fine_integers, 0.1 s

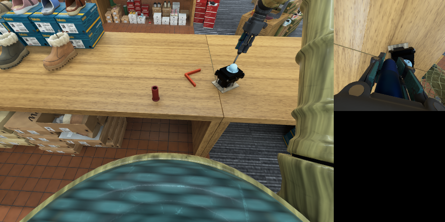R 939 -400 211, -11 14 -98, -99 -7 10, 31. Base. Camera 123 4 656, 59 3 -81, 6 -100 0
93911,-40026,21120,-22617,21160,2734,3127,0,0,0

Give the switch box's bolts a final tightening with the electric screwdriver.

93825,-39970,20476,-22479,21301,2821,0,2,0,0
